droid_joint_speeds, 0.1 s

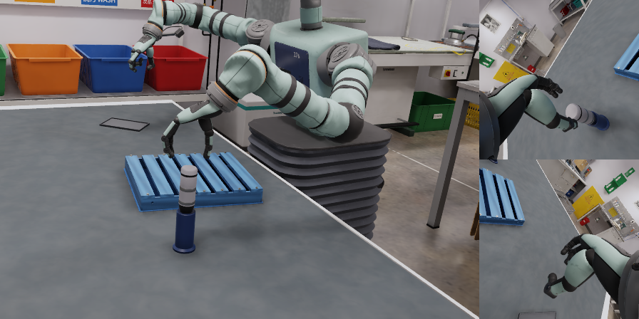R joints 72 88 -48 119 103 -72 50, 509 -251 228, 0 0 -100, 91 42 0, 28, tips 12 11 91, 13 68 92, 5 37 62. L joints 56 60 -4 71 98 -99 14, 630 430 213, 2 -1 -100, -94 35 -2, 57, tips 13 -5 105, 20 -74 105, 5 -74 105. Torso joints 185. Base. Camera 1020 1330 567, -46 -82 -35, -88 46 9

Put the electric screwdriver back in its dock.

done
